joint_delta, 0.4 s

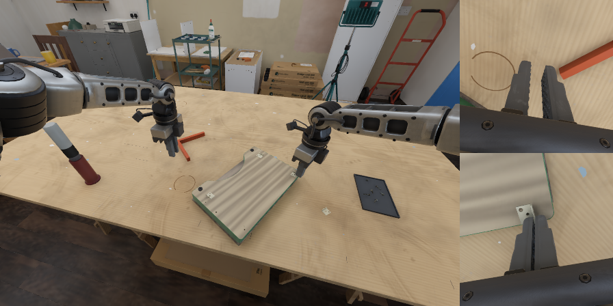R joints 90 33 -110 75 -82 70 -9, 526 -196 58, -1 3 -100, 76 -65 -3, 1. L joints 97 24 -123 56 -67 72 106, 572 234 84, -4 3 -100, 98 -17 -4, 14. Torso joints 371. Base. Head 4 42. Camera 123 6 491, 74 5 -67, 7 -100 0

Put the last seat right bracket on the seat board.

R496497500493503501496515 L500500500500500500500500 B500500500 E499500
